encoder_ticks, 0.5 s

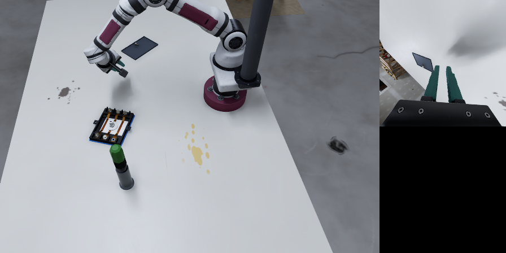R joints -1 49 90 -64 75 61, 405 -141 844, -19 -61 -77, 74 42 -52, 17. Camera 275 837 1661, -10 -61 -78, -99 15 1
2036,2608,3071,1317,2902,2738,17

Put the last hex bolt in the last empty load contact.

2180,2602,3025,1439,2870,2962,18
